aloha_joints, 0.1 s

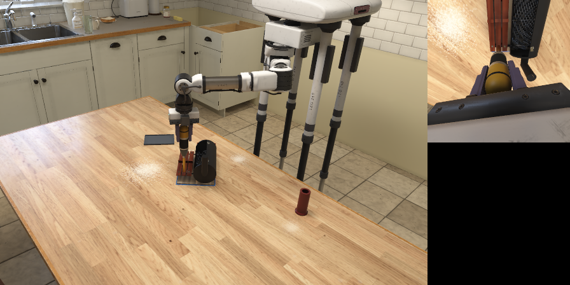R joints -45 99 94 84 80 87 82, 818 29 204, 0 0 -100, -86 52 0, 36. Torso joints 663. Base. Camera 1571 998 891, -60 -63 -50, -74 67 4
[-0.787, 1.731, 1.636, 1.474, 1.405, 1.522, 1.435, 0.33, 0.663, 0.000, 0.000, 0.000]

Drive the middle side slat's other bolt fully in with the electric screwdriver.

[-0.790, 1.728, 1.638, 1.478, 1.405, 1.520, 1.434, 0.00, 0.663, 0.000, 0.000, 0.000]
